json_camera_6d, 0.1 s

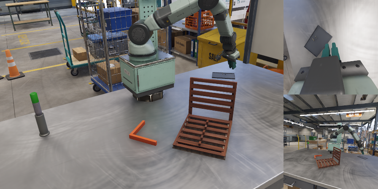R 576 -180 1537, 36 65 66, 54 44 -72, 10. Camera 656, -6 -89 -44
{"arm": {"position": [0.576, -0.180, 1.537], "rotation": [0.761, -0.620, 0.192, 0.537, 0.436, -0.722], "gripper": 0.010}}

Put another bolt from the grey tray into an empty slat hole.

{"arm": {"position": [0.579, -0.180, 1.587], "rotation": [0.665, -0.683, 0.302, 0.663, 0.352, -0.661], "gripper": 0.010}}
